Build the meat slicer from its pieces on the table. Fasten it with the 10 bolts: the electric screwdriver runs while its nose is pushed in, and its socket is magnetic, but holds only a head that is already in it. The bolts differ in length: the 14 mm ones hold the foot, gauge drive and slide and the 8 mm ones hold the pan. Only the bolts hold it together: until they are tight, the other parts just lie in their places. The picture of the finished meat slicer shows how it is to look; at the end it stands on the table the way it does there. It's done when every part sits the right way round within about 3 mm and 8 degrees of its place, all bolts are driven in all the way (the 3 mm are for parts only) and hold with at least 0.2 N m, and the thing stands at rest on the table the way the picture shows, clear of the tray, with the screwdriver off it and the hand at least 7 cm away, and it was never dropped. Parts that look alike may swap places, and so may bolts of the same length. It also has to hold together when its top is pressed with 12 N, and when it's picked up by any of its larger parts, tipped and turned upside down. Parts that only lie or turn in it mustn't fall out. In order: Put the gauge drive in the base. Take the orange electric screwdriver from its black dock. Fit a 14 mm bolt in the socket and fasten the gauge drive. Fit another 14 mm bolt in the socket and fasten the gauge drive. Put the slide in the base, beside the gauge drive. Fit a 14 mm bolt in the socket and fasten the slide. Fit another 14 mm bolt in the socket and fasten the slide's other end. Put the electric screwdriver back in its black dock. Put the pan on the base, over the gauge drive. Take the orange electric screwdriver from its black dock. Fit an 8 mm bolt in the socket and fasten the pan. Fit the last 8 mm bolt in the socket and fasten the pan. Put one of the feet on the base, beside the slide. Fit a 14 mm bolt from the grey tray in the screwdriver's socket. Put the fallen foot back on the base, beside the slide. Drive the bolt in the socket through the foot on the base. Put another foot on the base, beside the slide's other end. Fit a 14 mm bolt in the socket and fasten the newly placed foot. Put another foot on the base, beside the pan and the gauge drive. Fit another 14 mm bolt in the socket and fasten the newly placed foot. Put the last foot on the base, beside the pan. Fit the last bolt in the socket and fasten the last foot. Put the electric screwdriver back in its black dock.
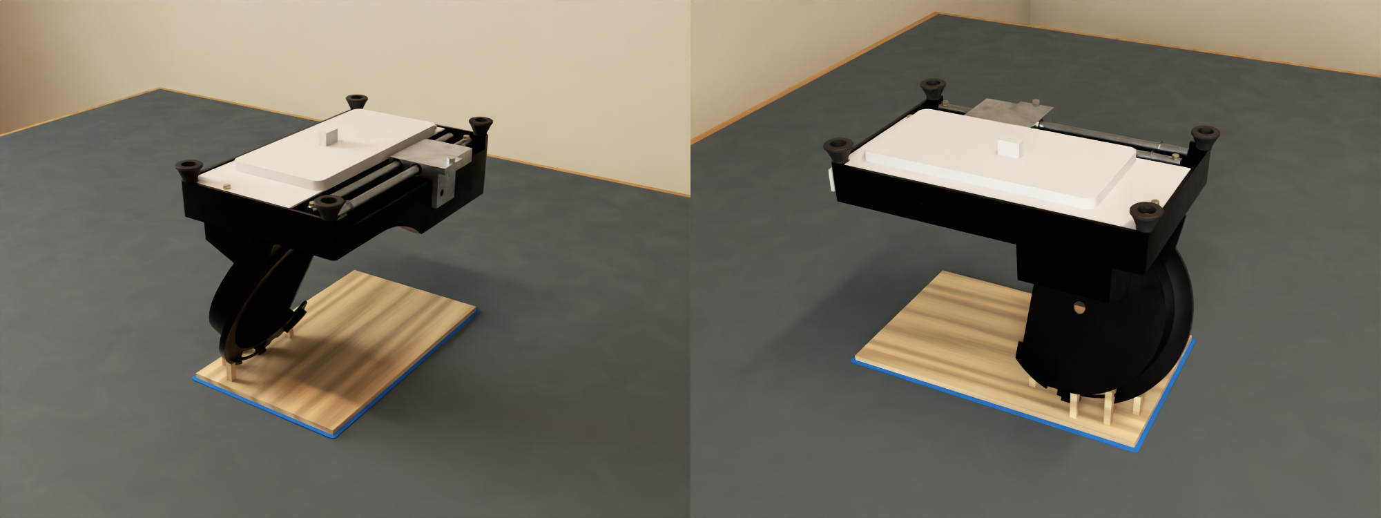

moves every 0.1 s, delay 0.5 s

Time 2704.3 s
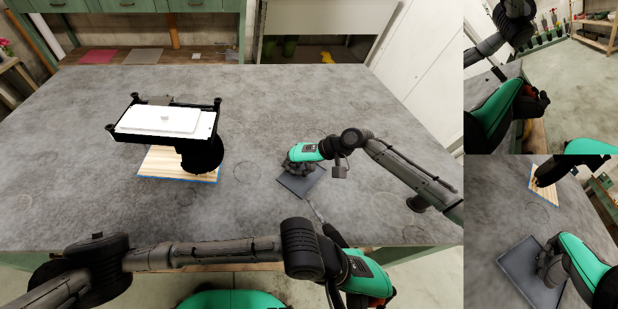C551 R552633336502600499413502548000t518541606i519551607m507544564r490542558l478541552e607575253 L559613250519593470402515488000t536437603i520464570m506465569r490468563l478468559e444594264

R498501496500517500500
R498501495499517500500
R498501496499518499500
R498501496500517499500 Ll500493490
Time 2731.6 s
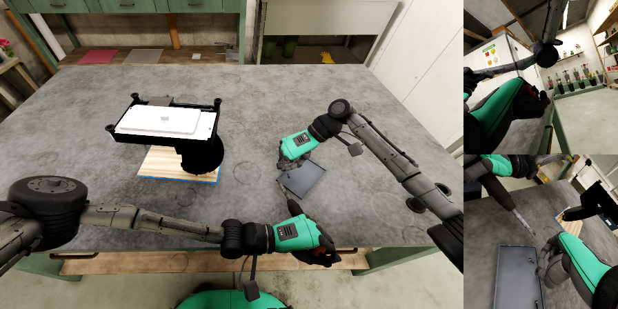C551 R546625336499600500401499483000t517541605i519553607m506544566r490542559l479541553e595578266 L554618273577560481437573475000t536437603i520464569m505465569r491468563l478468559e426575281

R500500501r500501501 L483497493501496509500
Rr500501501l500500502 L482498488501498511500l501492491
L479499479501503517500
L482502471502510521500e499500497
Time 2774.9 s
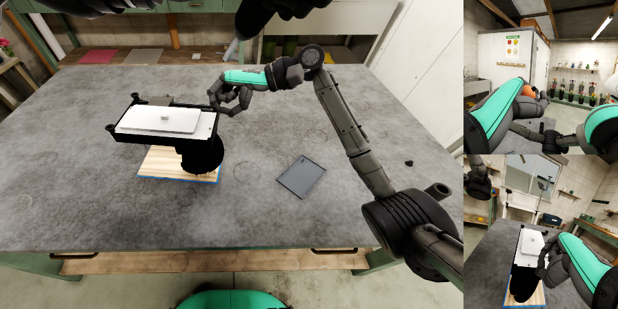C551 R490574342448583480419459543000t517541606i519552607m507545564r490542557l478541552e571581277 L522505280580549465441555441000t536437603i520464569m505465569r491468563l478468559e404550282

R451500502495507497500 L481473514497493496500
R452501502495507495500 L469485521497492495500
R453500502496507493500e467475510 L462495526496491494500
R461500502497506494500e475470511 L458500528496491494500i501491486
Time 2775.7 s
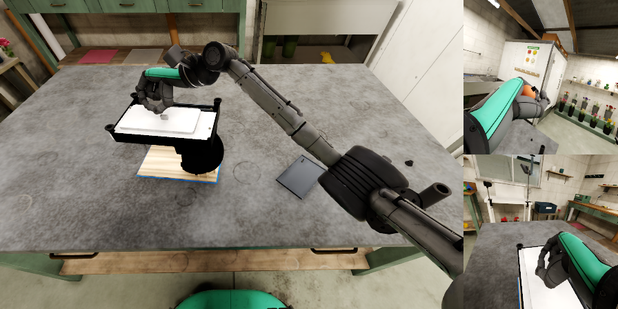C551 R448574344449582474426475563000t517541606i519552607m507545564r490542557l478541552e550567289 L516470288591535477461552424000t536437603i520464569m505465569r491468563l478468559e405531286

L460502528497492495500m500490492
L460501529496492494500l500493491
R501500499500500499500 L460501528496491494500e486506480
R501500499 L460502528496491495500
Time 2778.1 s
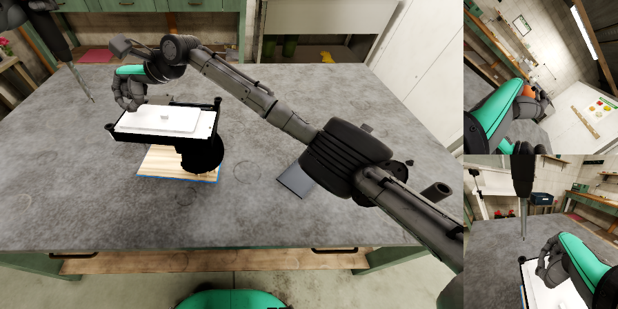C551 R435574345454585474429483568000t517541606i519552607m507545564r490542557l478541552e541557292 L441511342589489544545514412000t536437603i520464569m506465568r491468563l479468559e380566234

L501501500499500501500
hold
Lm500490492l500493491
hold
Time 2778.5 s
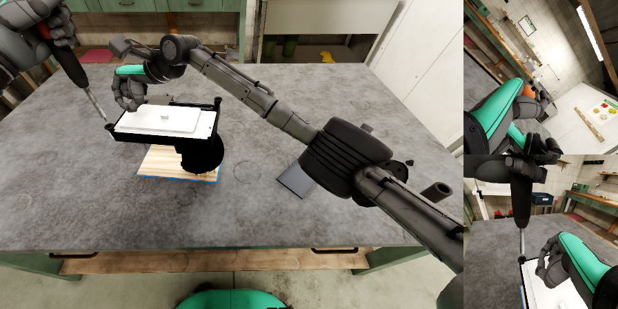C551 R435574345454585474429483568000t517541606i519552607m507545564r490542557l478541552e541557292 L441523342588488546547512413000t536437603i520464569m505465569r491468562l478468559e383572229

hold
hold
hold
Lr500488493
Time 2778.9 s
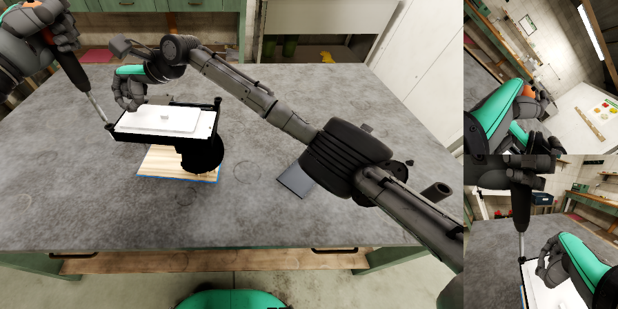C551 R435574345454585474429483568000t517541606i519552607m507545564r490542557l478541552e541557292 L441524343588489546547511412000t536437603i520464569m505465569r491468562l478468559e384573229

hold
hold
hold
hold
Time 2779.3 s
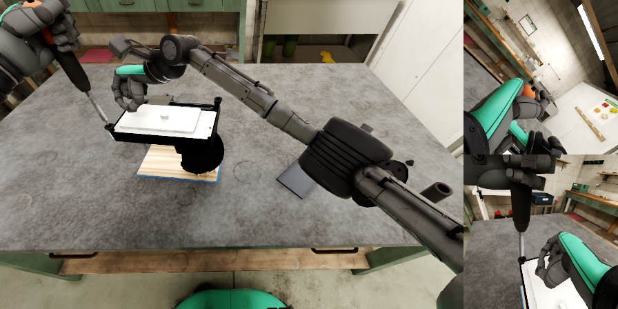C551 R435574345454585474429483568000t517541606i519552607m507545564r490542557l478541552e541557292 L441523343588489546547511412000t536436603i520464569m505465569r491468562l478468559e384572229

Lm500491492
hold
hold
Lr499487493
hold
Li502491486
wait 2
Lr500488492
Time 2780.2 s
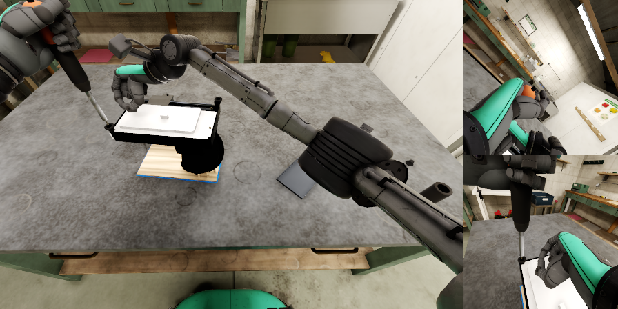C551 R435574345454585474429483568000t517541606i519552607m507545564r490542557l478541552e541557292 L441523343588489546547511412000t536436603i520464569m506465569r491468562l478468559e384572229

hold
hold
hold
Li501491486
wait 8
Lr500488491
hold
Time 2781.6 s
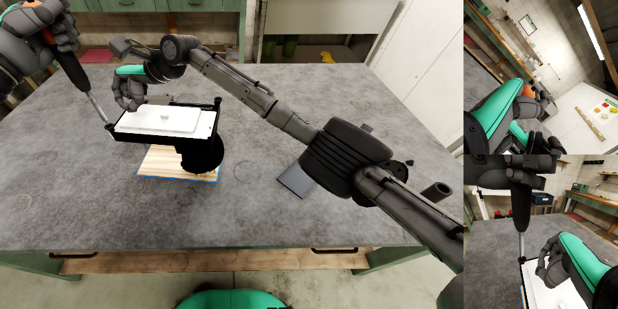C551 R435574345454585474429483568000t517541606i519552607m507545564r490542557l478541552e541557292 L441523343588489546547511412000t536436603i520464569m506465569r491467563l478468559e384572229

hold
hold
hold
hold
Lm499491492
hold
hold
Lr501488492
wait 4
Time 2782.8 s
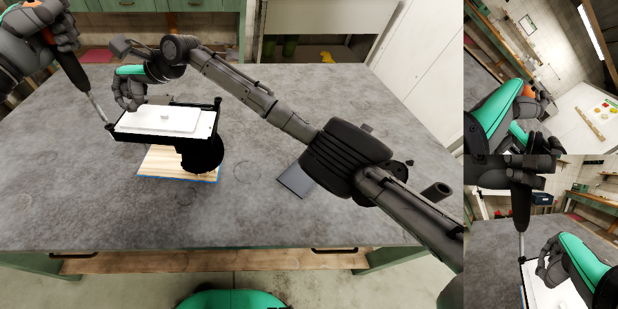C551 R435574345454585474429483568000t517541606i519552607m507545564r490542557l478541552e541557292 L441523343588489546547511412000t536436603i520464569m505465569r491468563l478468559e384572229

hold
Lm500491492r500488491
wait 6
Lr500488493
hold
hold
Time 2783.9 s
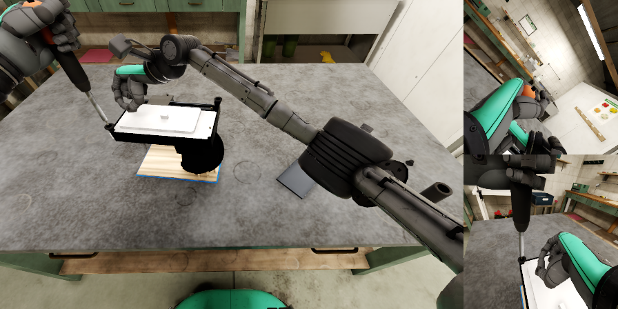C551 R435574345454585474429483568000t517541606i519552607m507545564r490542557l478541552e541557292 L441523343588489546547511412000t536436603i520464569m505465569r491468562l478468559e384572229

hold
Lr499487493
Lm500491492
hold
hold
hold
Lr500488492
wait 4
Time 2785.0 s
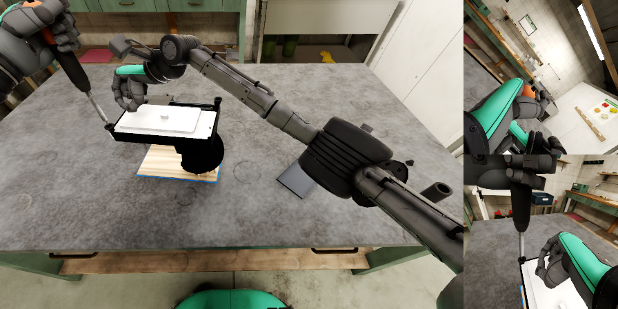C551 R435574345454585474429483568000t517541606i519552607m507545564r490542557l478541552e541557292 L441523343588489546547511412000t536436603i520464569m505465569r491467563l478468559e384572229

hold
hold
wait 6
Lr500488491
hold
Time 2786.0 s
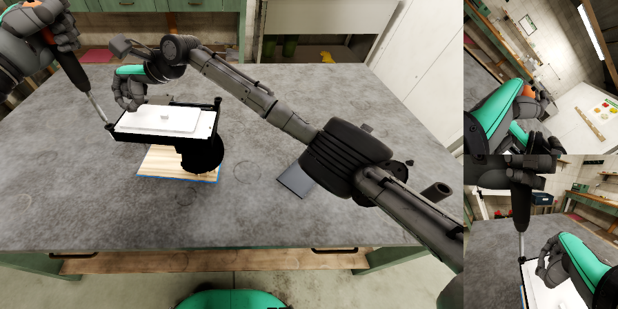C551 R435574345454585474429483568000t517541606i519552607m507545564r490542557l478541552e541557292 L441523343588489546547511412000t536436603i520464569m505465569r491467563l478468559e384572229

hold
hold
Ll500493490
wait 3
Lr500487493
hold
hold
Ll501493491
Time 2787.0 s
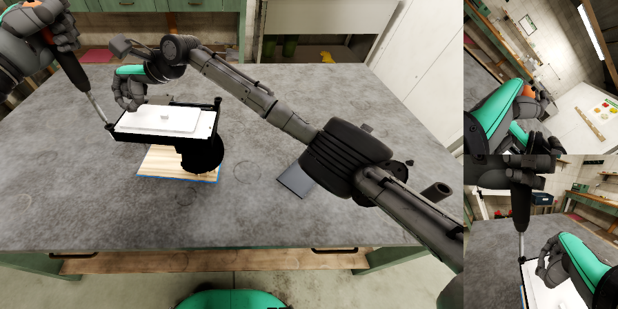C551 R435574345454585474429483568000t517541606i519552607m507545564r490542557l478541552e541557292 L441523343588489546547511412000t536436603i520464569m505465569r491468562l478468558e384572229

hold
hold
Lr500487493
hold
Li502491487
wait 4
Lr500487494
Li501491486l500493492
hold
hold
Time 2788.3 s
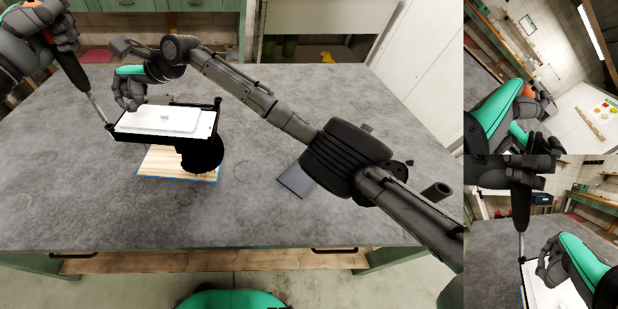C551 R435574345454585474429483568000t517541606i519552607m507545564r490542557l478541552e541557292 L441523343588489546547511412000t536436603i520463569m506465569r491468563l478468559e384572229

hold
Lm500491491r499488492
hold
hold
Lr500488492
Ll500493491
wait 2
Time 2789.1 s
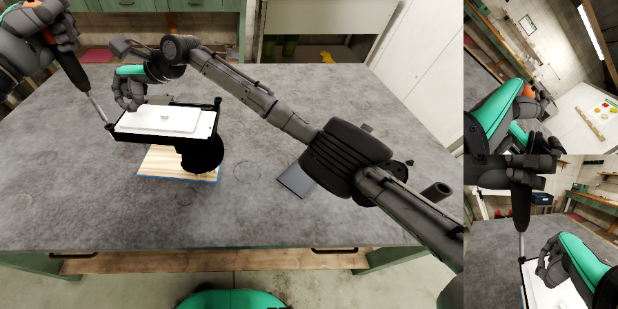C551 R435574345454585474429483568000t517541606i519552607m507545564r490542557l478541552e541557292 L441523343588489546547511412000t536436603i520463569m506465569r491467564l478467559e384572229

hold
hold
Lr500488491
hold
hold
hold
Lm500491492
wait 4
Li501491485
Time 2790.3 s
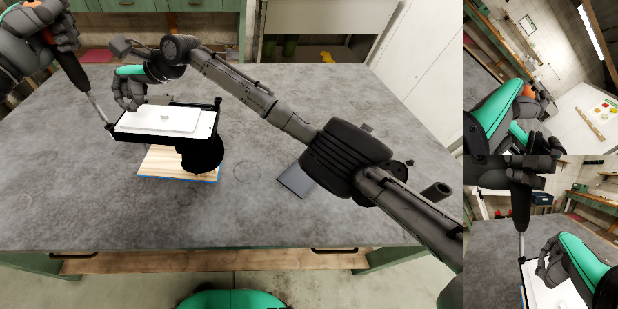C551 R435574345454585474429483568000t517541606i519552607m507545564r490542557l478541552e541557292 L441523343588489546547511412000t536436603i520463569m506465568r491468563l478468559e384572229

hold
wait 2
Lr500488493
hold
hold
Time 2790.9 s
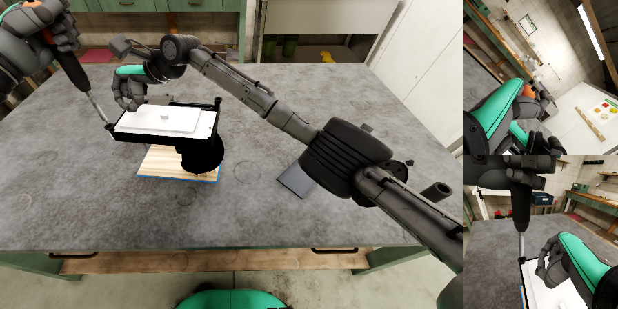C551 R435574345454585474429483568000t517541606i519552607m507545564r490542557l478541552e541557292 L441523343588489546547511412000t536436603i520463569m506465569r491468562l478468559e384572229

Lr500487493
hold
L500501500
L500504500e498496497
L500505500
L500504500
Lm499491492
Li502491485
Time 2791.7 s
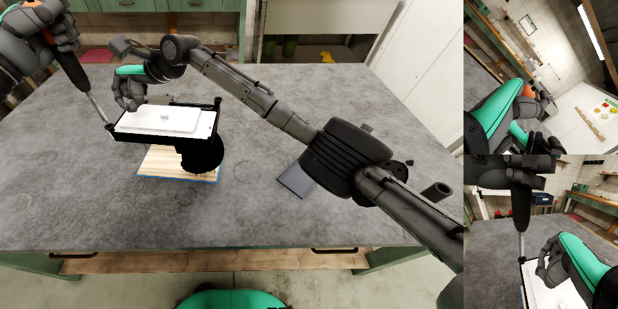C551 R435574345454585474429483568000t517541606i519552607m507545564r490542557l478541552e541557292 L441523343588489546547511412000t536436603i520463569m506465569r491468562l478468559e384572229

hold
hold
hold
hold
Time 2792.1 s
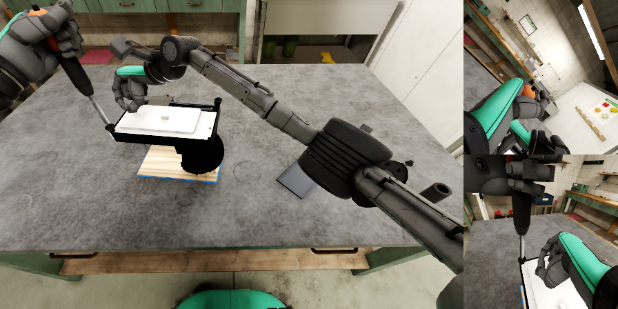C551 R435574345454585474429483568000t517541606i519552607m507545564r490542557l478541552e541557293 L441526343588489546547511412000t536436603i520463569m506465569r491468562l478468559e383572229

hold
Lm500491492
hold
hold
Lr500487494
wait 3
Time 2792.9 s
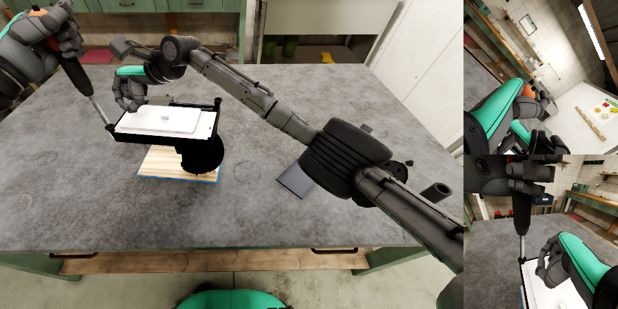C551 R435574345454585474429483568000t517541606i519552607m507545564r490542557l478541552e541557292 L441526343588489546547511412000t536436603i520463569m505465569r491468562l478468559e383572228

Li501491485
Lr500488492
hold
hold
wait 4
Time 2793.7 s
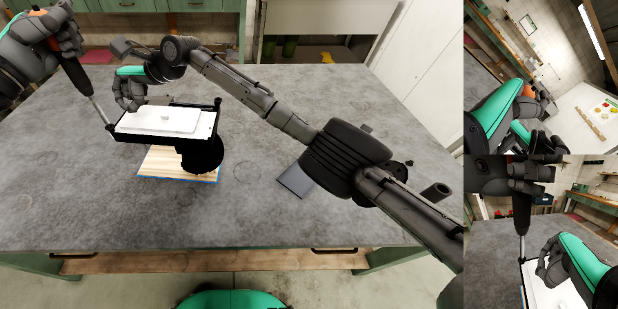C551 R435574345454585474429483568000t517541606i519552607m507545564r490542557l478541552e541557292 L441526343588489546547511412000t536436603i520463569m505465569r491467563l478468559e383572228

Ll500493490
Lr499488492
hold
hold
Lr500488492
hold
Lm500491492
L500500499l501493491
L500501499
L501501499
L501501500r500488491
L501502500
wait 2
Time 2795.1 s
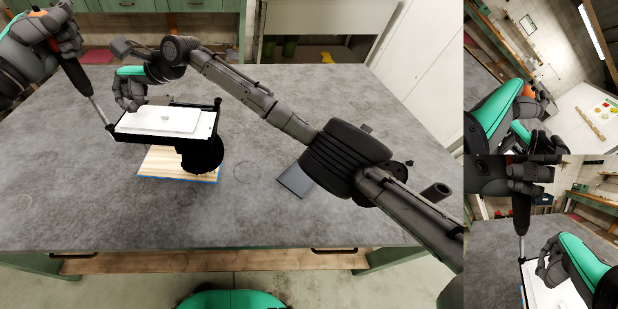C551 R435574345454585474429483568000t517541606i519552607m507545564r490542557l478541552e541557292 L441526343588489546547511412000t536436603i520464569m505465569r491468563l478468558e383572228

hold
hold
Lr500487493
Ll500493492
hold
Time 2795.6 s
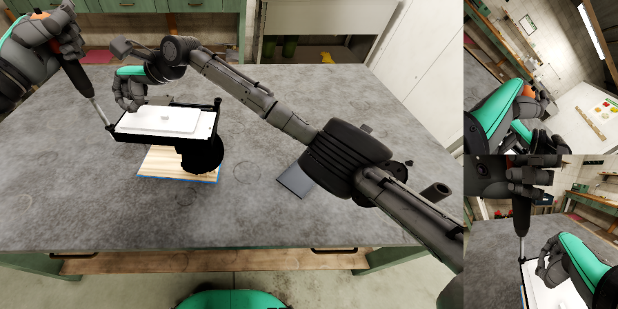C551 R435574345454585474429483568000t517541606i519552607m507545564r490542557l478541552e541557293 L441527343588489546547512412000t536436603i520464569m506465569r491468562l478468558e383572228

hold
Li501491486
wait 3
Lr500487493
hold
L500498500
L500497500
Ll500493491
L500497499
Li502491486
hold
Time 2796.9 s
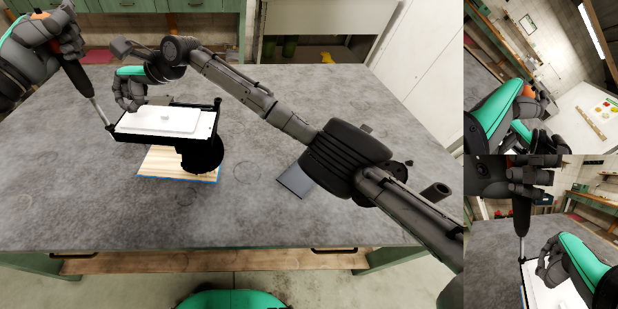C551 R435574345454585474429483568000t517541606i519552607m507545564r490542557l478541552e541557293 L441527343588490546547512412000t536436603i520463569m506465569r491468562l478468559e383572228

hold
hold
hold
hold
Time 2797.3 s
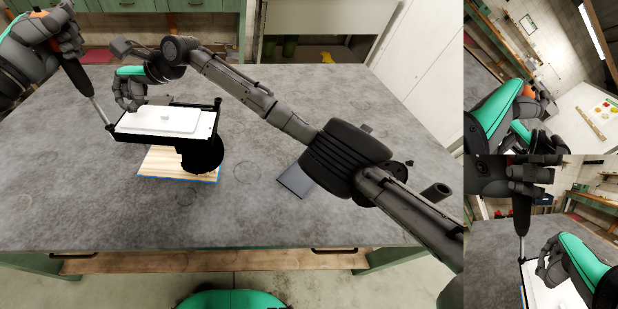C551 R435574345454585474429483568000t517541606i519552607m507545564r490542557l478541552e541557292 L441527343588489546547511412000t536436603i520463569m506465569r491468562l478468559e383572228

hold
Lr499487494
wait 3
Lr500488492
hold
Li501491485
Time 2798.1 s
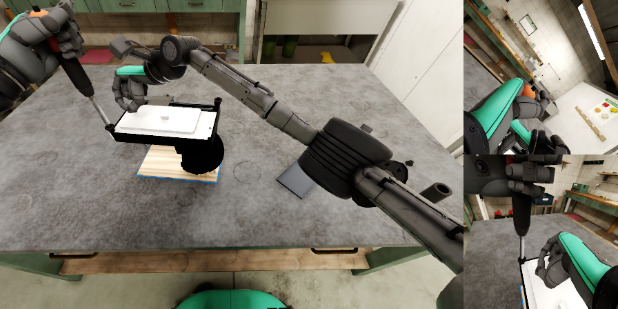C551 R435574345454585474429483568000t517541606i519552607m507545564r490542557l478541552e541557292 L441526343588489546547511412000t536436603i520463569m506465569r491467563l478468559e383572228

hold
hold
hold
Lr500488492
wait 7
Lr500488491
hold
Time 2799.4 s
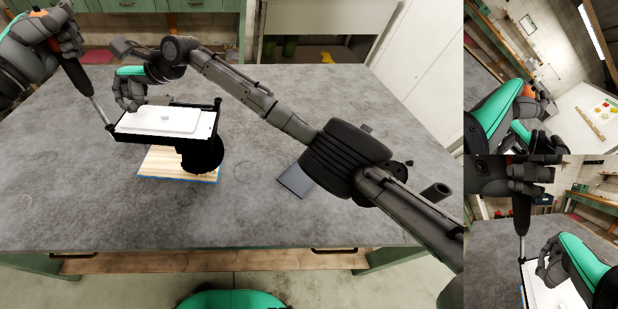C551 R435574345454585474429483568000t517541606i519552607m507545564r490542557l478541552e541557292 L441526343588489546547511412000t536436603i520464569m506465569r491467563l478468559e383572228

hold
L500500499i501491486
L500501500
L500501500
L500501499
L500501499
Lr500487493
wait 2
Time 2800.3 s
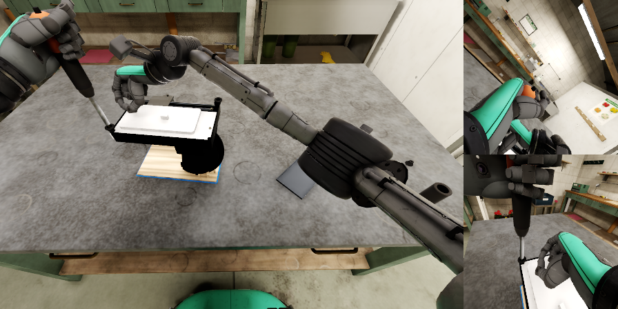C551 R435574345454585474429483568000t517541606i519552607m507545564r490542557l478541552e541557292 L441527343588489546547511412000t536436603i520463569m506465569r491468562l478468559e383572228

hold
hold
hold
hold
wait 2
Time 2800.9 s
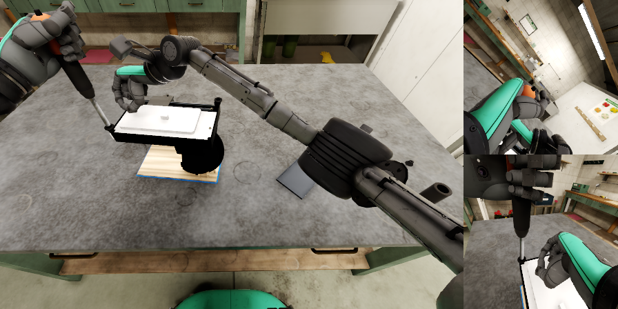C551 R435574345454585474429483568000t517541606i519552607m507545564r490542557l478541552e541557292 L441528343588489546547511412000t536436603i520463569m506465569r491468562l478468559e383572228

hold
Lr500487493
hold
Li502491486
hold
hold
Ll501493490
hold
hold
hold
Ll500493491
hold
hold
hold
Li501491486
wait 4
Lr500488492l500492492
L500498499
L499498499
hold
hold
hold
L501500499
L500501499l500493491
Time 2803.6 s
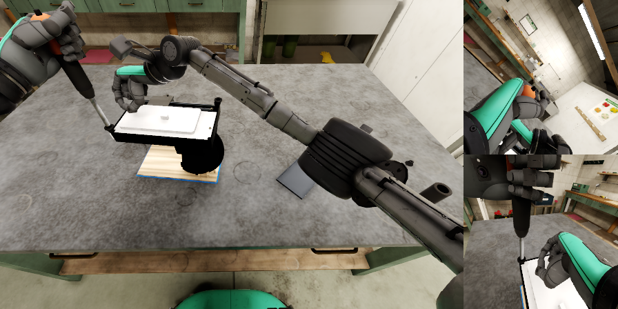C551 R435574345454585474429483568000t517541606i519552607m507545564r490542557l478541552e541557292 L441527343588489546547511412000t536436603i520463569m506465569r491467563l478467559e383572228

L500502499
L500502499
L501502500
L501502500
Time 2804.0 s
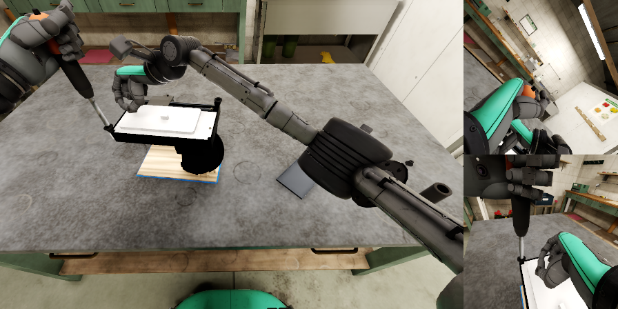C551 R435574345454585474429483568000t517541606i519552607m507545564r490542557l478541552e541557292 L440527343588489546547511412000t536436603i520463569m506465569r491467563l478467559e383572227

hold
L500502500
hold
hold
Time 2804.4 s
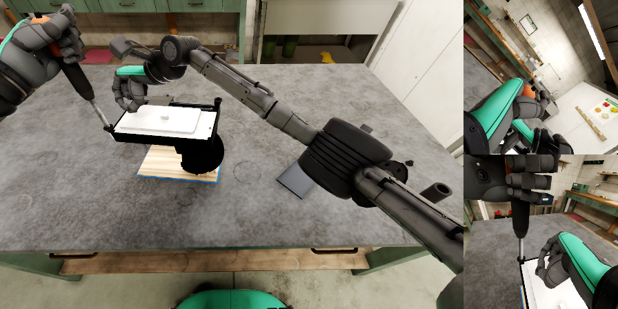C551 R435574345454585474429483568000t517541606i519552607m507545564r490542557l478541552e541557292 L440528343588489546547511412000t536436603i520463569m506465569r491467563l478468559e383572227

hold
Lr500488491
hold
hold
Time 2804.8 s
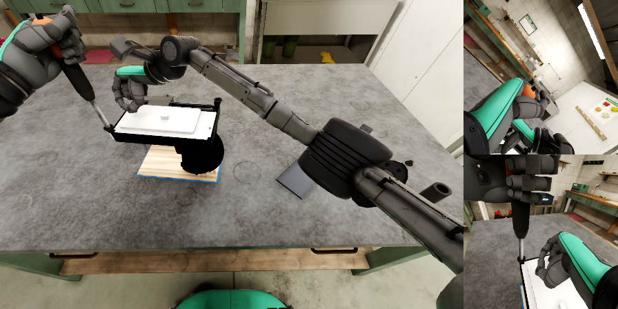C551 R435574345454585474429483568000t517541606i519552607m507545564r490542557l478541552e541557293 L440529343588490546547512412000t536436603i520463569m506465569r491467563l478468559e383572227

hold
hold
hold
Lm499491492r500488493
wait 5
Lm500491492
Lr500487493
hold
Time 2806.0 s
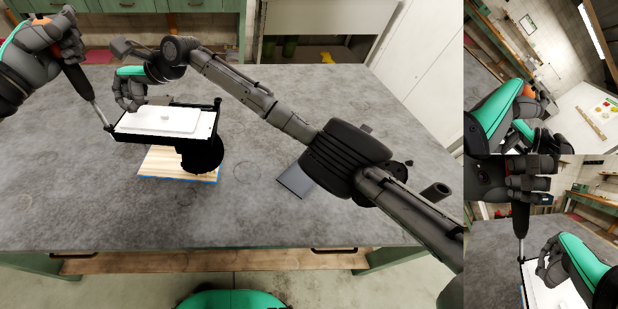C551 R435574345454585474429483568000t517541606i519552607m507545564r490542557l478541552e541557293 L440529343588490546547512412000t536436603i520463569m505465569r491468562l478468559e383572227

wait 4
Li501491485
hold
Ll501493491
L500499500
L500497501
L501497501
Lr499487494l500493491
L502498499
L501498499
hold
L500499500r500488492
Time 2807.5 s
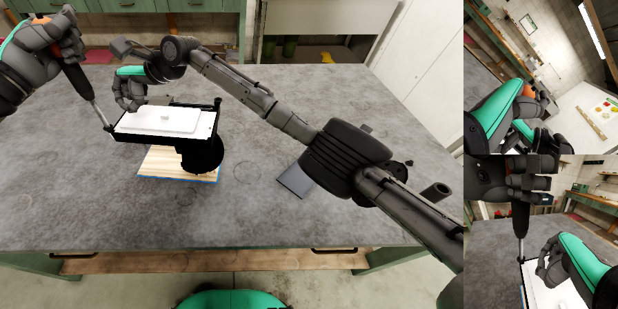C551 R435574345454585474429483568000t517541606i519552607m507545564r490542557l478541552e541557292 L440528343588490546547511412000t536436603i520463569m505465569r491468562l478467559e383572227

L500500500
L501501500
L501502500
L500502500
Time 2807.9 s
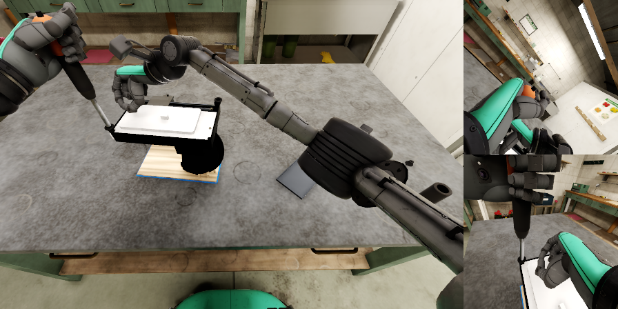C551 R435574345454585474429483568000t517541606i519552607m507545564r490542557l478541552e541557293 L441528343588489546547511412000t536436603i520464569m505465569r490467564l478468559e383573228

hold
hold
Lm500491491
Lr500488492
hold
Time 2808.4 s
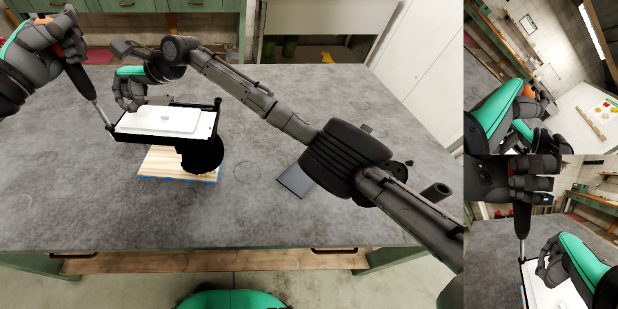C551 R435574345454585474429483568000t517541606i519552607m507545564r490542557l478541552e541557292 L441529343588489546547511412000t536436603i520464569m505465569r491467563l478468559e384573228

Li502491486
Lm500491492
hold
hold
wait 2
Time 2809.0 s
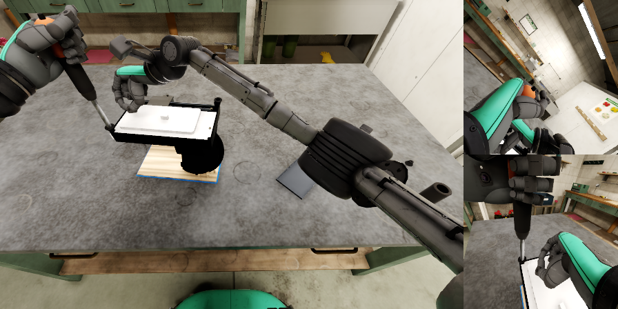C551 R435574345454585474429483568000t517541606i519552607m507545564r490542557l478541552e541557293 L441529343588489546547512412000t536436603i520464569m505465568r491467563l478468559e383573228

Lr500488491
hold
hold
hold
hold
hold
Li501491486
Lr500487493
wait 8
L500499500
L500497500r500487493
L500496500
L500496500
hold
hold
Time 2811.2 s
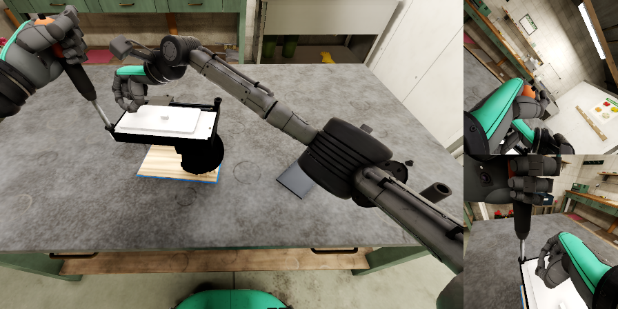C551 R435574345454585474429483568000t517541606i519552607m507545564r490542557l478541552e541557293 L441529343588490546547512412000t536436603i520463569m506465569r491468562l478468559e383572228

hold
hold
L500500499
L500501499r500487494
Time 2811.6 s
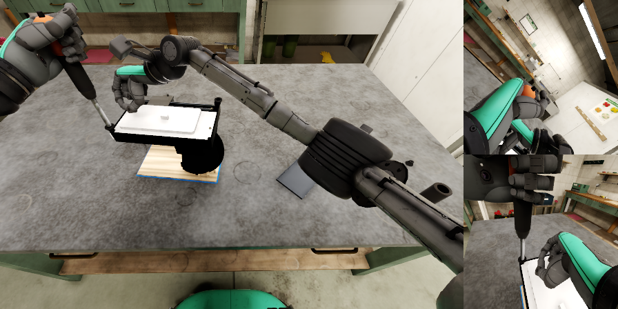C551 R435574345454585474429483568000t517541606i519552607m507545564r490542557l478541552e541557292 L441528343588489546547511412000t536436603i520463569m506465569r491468562l478468559e383573228

L500501499
L500501500
L500501500l499493491
hold
Lr500488492
Lm499491492l500493491
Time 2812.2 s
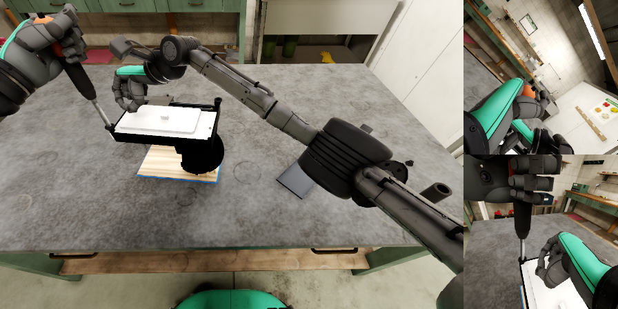C551 R435574345454585474429483568000t517541606i519552607m507545564r490542557l478541552e541557292 L441529343588489546547511412000t536436603i520463569m506465569r491468563l478468559e383573228

hold
hold
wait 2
Ll501493491
hold
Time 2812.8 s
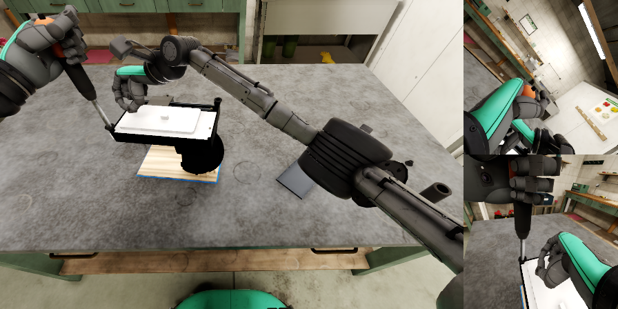C551 R435574345454585474429483568000t517541606i519552607m507545564r490542557l478541552e541557293 L441529343588489546547512412000t536436603i520463569m505465569r491467563l478468559e383572228

hold
Lr499488492
Ll500493491
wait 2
Lm500491492r500488491
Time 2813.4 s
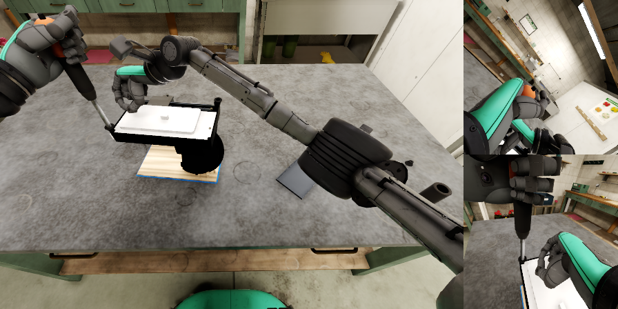C551 R435574345454585474429483568000t517541606i519552607m507545564r490542557l478541552e541557293 L441529343588489546547512412000t536436603i520463569m505465569r491467563l478468559e383572228

hold
hold
hold
hold
hold
